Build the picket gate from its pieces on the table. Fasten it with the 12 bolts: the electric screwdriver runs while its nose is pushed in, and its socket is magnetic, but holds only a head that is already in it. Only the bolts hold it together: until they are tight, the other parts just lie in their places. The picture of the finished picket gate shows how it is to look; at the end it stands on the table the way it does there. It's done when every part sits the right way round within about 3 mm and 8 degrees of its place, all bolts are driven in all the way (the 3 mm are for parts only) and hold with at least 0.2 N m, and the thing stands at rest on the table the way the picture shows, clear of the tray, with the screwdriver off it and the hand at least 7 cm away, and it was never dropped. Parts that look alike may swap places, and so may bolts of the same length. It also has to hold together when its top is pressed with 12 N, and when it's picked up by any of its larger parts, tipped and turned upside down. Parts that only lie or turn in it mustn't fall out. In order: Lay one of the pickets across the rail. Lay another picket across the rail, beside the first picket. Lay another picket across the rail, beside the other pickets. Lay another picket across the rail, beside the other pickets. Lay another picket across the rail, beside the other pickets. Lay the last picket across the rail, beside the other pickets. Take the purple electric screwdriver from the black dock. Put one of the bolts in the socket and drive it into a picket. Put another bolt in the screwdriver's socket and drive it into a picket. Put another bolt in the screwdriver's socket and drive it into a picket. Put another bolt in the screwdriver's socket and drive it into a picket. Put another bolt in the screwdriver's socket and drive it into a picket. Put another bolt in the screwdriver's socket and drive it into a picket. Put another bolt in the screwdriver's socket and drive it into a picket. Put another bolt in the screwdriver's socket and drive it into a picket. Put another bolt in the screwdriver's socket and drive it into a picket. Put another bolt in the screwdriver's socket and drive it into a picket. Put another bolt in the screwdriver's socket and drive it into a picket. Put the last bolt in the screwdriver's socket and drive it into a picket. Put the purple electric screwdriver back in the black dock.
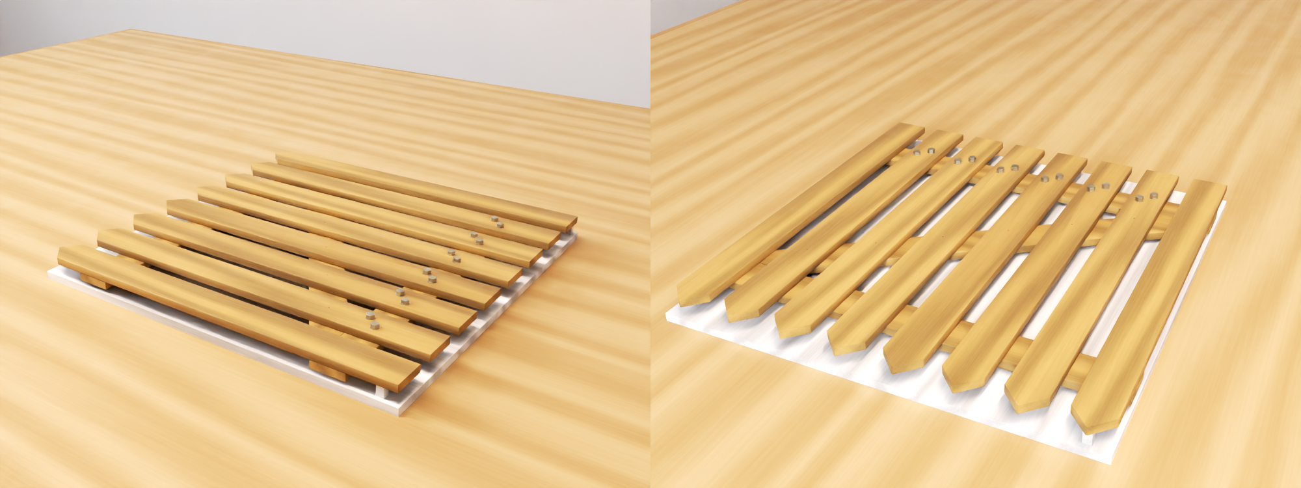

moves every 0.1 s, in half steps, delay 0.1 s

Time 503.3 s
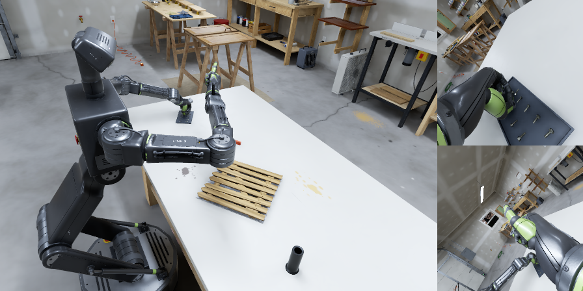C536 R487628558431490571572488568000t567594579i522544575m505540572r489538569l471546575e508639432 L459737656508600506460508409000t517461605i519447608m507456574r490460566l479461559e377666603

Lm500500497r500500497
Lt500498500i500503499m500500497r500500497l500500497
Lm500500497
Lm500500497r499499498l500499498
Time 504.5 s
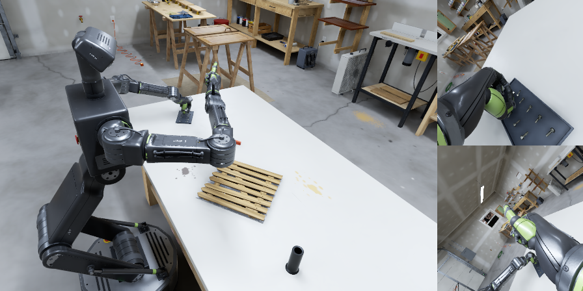C536 R487628558431490571572488568000t567594579i522544575m505540572r489538569l471546575e508639432 L459734656507600506460508409000t517461606i519448607m507456567r490459560l478460554e376665603

Lt500498499
hold
Li500502499
hold
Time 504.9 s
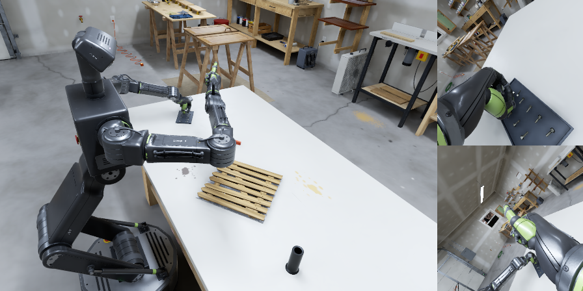C536 R487628558431490571572488568000t567594579i522544575m505540572r489538569l471546575e508639432 L459734656507600506460508409000t517461606i519448608m507456569r490459561l478460555e376665603

hold
Lr500500501
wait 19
Lt500498499
hold
hold
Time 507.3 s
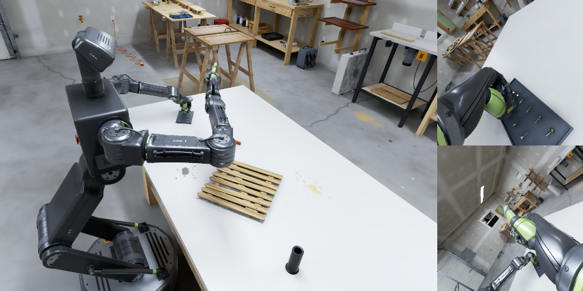C536 R487628558431490571572488568000t567594579i522544575m505540572r489538569l471546575e508639432 L459734656507600506460508409000t517461606i519448608m507456569r490459562l478460555e376665603

hold
hold
Li500501500
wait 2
Li500502499
